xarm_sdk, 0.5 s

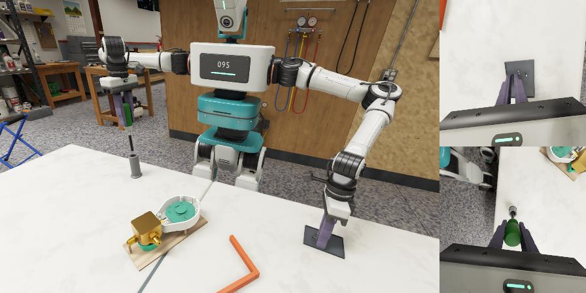R 359 -308 255, 0 0 -100, 100 2 0, 34. L 423 440 17, 12 -1 -99, -99 2 -12, 9. Base. Camera 933 280 540, -84 -30 -45, -36 93 4
right.set_servo_cartesian([359.1, -308.1, 254.7, -179.7, -0.3, 91.1])
right.set_gripper_position(223)
left.set_servo_cartesian([422.9, 440.0, 16.8, -173.2, -0.3, -91.3])
left.set_gripper_position(62)
base.move(0.0, 0.0, 0.0)

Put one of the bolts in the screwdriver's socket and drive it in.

right.set_servo_cartesian([359.3, -307.7, 255.4, -179.7, -0.3, 91.0])
right.set_gripper_position(0)
left.set_servo_cartesian([423.8, 440.4, 17.6, -173.1, -0.3, -91.1])
left.set_gripper_position(42)
